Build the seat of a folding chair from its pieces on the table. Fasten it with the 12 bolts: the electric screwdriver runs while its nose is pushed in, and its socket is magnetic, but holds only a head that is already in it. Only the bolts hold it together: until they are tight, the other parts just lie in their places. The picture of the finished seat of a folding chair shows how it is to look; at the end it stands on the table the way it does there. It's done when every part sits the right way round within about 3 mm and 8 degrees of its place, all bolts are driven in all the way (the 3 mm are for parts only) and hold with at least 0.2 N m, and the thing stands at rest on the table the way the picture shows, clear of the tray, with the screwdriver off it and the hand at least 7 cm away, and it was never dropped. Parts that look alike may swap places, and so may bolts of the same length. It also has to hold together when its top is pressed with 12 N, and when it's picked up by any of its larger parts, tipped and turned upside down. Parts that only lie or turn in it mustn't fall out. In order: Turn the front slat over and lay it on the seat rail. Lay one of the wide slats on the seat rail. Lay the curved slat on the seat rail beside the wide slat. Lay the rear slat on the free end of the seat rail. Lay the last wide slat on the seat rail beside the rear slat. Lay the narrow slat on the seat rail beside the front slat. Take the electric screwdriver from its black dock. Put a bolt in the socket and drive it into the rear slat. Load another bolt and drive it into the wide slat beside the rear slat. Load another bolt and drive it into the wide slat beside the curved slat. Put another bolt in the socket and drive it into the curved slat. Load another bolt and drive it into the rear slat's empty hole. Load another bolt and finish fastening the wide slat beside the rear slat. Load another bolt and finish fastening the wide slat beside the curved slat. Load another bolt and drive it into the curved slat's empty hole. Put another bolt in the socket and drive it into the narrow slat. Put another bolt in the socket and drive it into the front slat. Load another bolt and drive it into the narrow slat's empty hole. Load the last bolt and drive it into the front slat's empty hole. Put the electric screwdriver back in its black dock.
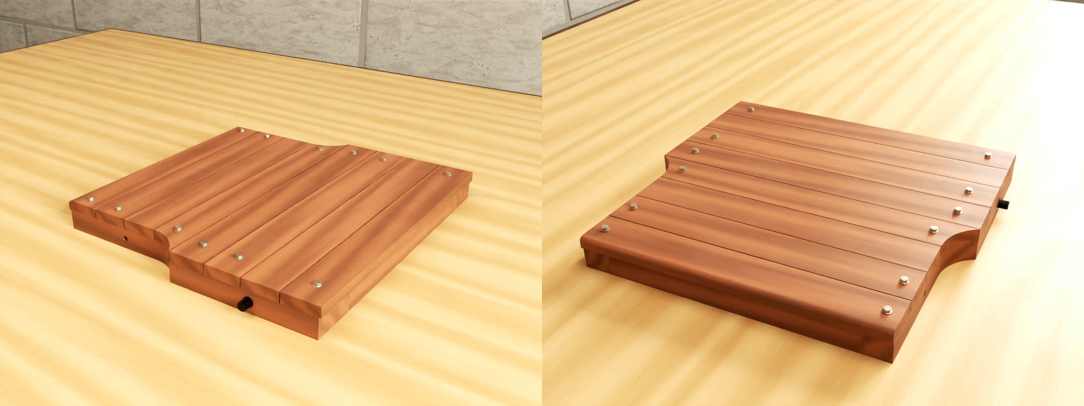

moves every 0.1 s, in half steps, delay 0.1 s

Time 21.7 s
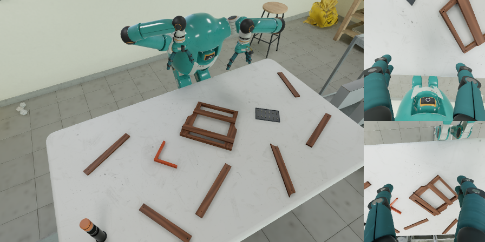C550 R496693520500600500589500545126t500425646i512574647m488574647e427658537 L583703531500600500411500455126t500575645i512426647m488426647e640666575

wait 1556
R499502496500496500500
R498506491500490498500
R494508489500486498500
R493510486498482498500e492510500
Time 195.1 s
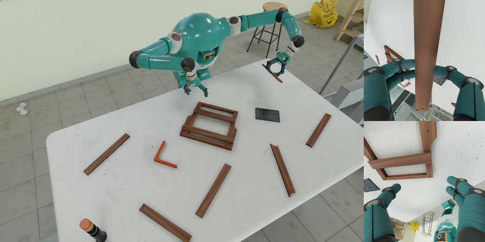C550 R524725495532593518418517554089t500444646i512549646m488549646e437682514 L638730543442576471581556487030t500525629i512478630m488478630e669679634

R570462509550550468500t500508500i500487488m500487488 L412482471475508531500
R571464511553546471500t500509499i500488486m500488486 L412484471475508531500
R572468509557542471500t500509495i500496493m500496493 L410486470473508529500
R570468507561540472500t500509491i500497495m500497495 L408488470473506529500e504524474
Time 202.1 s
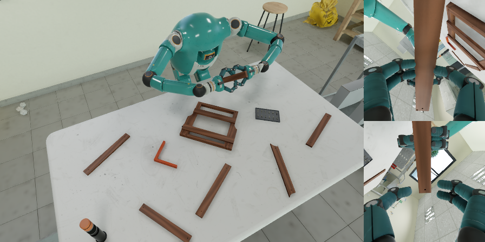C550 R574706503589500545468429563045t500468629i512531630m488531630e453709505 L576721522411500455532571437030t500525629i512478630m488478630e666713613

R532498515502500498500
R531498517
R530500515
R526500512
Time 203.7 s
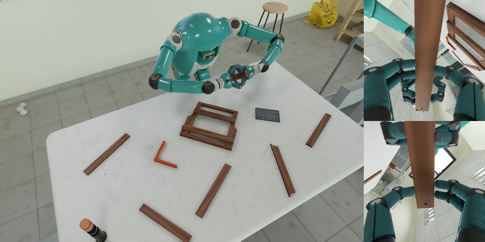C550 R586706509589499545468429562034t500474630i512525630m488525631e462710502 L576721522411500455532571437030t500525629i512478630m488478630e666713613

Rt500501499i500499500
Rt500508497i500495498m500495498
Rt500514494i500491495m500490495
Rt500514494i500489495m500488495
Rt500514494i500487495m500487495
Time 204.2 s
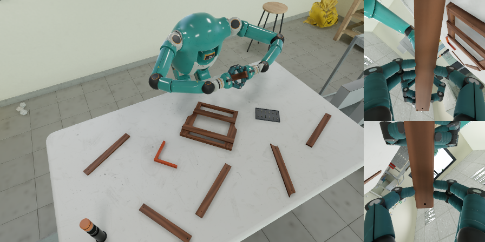C550 R586706509589499545468429562030t500475628i512523629m488523630e462710502 L576721522411500455532571437030t500525629i512478630m488478630e666713613

Rt500514494
hold
hold
Rt500515493
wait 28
Lt500490496i500508497m500508497
Lt500498499i500502499m500502499
Lt500501500i500499500m500499500
Lt500502500i500498500m500498500
Lt500503500i500497500m500497500
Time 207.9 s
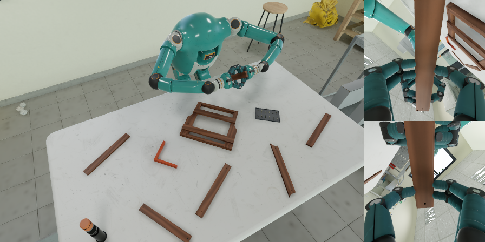C550 R586706509589499545468429562030t500475629i512522630m488522630e462710502 L576721522411500455532571437034t500527630i512476630m488476630e666713613

Lt500505500i500494500m500494500
Lt500506501i500493500m500493500
Lt500503500i500495500m500495500
hold
hold
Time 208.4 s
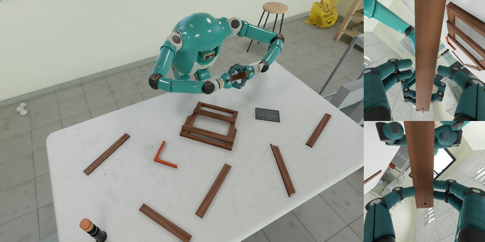C550 R586706509589499545468429562030t500475629i512522630m488522630e462710502 L576721522411500455532571437046t500533630i512469630m488469630e666713613

Lt500499500
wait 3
L502502500
L507502504
Rm500488495 L517500508
Ri500488495 L528500514
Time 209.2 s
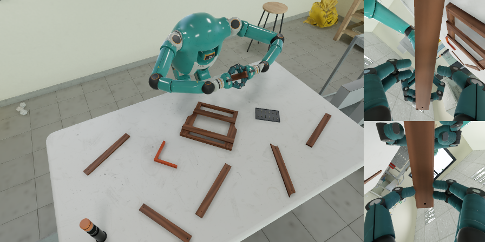C550 R586706509589499545468429562030t500475629i512522630m488522630e462710502 L578722523411500455532571437046t500532630i512469630m488469630e667713614

R500502500500500502500t500515492 L537500520498500498500
R498506498496500507500 L548502525496500491500
R497510493492498517500 L555504530492502480500
R494518489488498528500 L560506534487506466500
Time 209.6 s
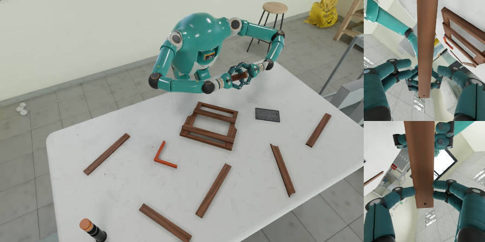C550 R586707508589506545472429564030t500475629i512522630m488522630e462707501 L588722528411505455537567435046t500532630i512469630m488469630e669707623

R491526486484498537500 L560508535482510453500
R486534481480500547500 L562512536478512442500
R486540479476500552500 L562514536476516433500
R487542475476498556500 L562514536474522429500
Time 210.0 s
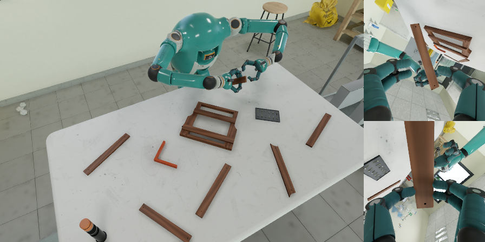C550 R583715505581540543494433574030t500476629i512522630m488522630e464690500 L601725536416535460552536422046t500532630i512469630m488469630e670693631

R489544475476498556500 L561516538476528429500
R491546476476500556500 L564516536480532430500
R493548476476500556500 L562516536484536433500
R493552476476500556500 L560514535486542433500
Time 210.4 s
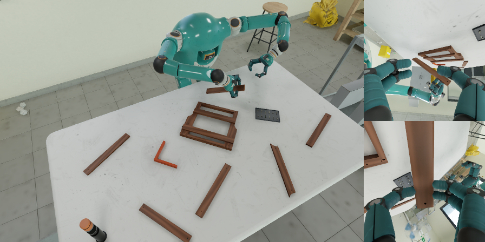C550 R580726499556576533518450585030t500476629i512522630m488522630e476677500 L615730545435569469540497408046t500532630i512469630m488469630e669684636

R492556478476500556500e583458506 L557514537489546436500
R490558479476498556500 L558516535495548440500
R492558480474498554500 L560518535499552440500
R492562482476500552500 L558518535504554444500
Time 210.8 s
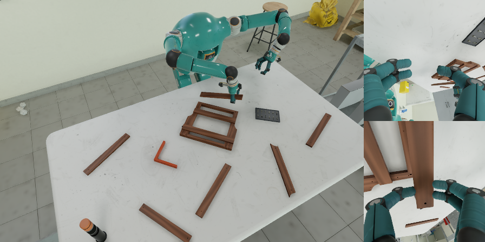C550 R578738494525595520531473591030t500476629i512522630m488522630e489671500 L627733552459589481505482402046t500532630i512469630m488469630e669681636

R494556482480500547500 L554516532508554446500
R495550487484500535500 L549514529510548455500
R498542491489498524500 L540512523510540463500
R497530495493498515500 L527508516508528473500
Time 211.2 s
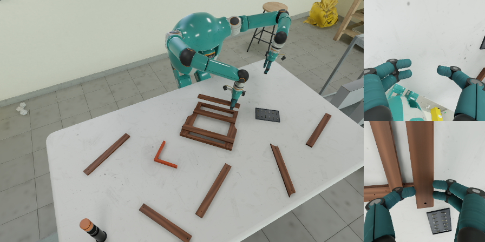C550 R576749490495600506536496593030t500476629i512522630m488522630e507672504 L640737559490599496464493407046t500532630i512469630m488469630e669681633

R498518498 L516504510506518483500
L507502506
hold
hold
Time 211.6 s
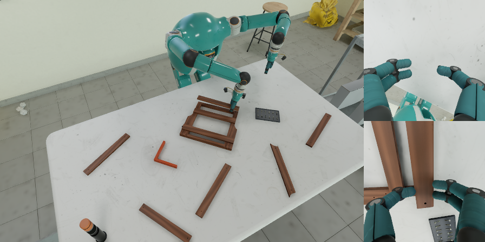C550 R575753490491599504535500594030t500476629i512522630m488522630e511674504 L643737561501600500453500412046t500532630i512469630m488469630e669681631

L500500500
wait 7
Ri500487494
hold
hold
hold
hold
hold
Rm500488496
hold
hold
Rm500488495
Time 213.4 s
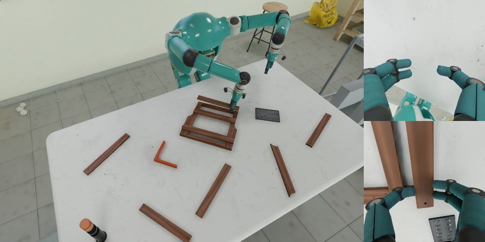C550 R575753490491599504535500594030t500476629i512522631m488522631e511674504 L643737561500600500453500412046t500532630i512469630m488469630e669681631

hold
hold
hold
hold
hold
hold
hold
hold
hold
hold
hold
Ri500487493
hold
hold
hold
Rt500514493
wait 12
R500506500
R500512500502502498500
R498522500505502495500
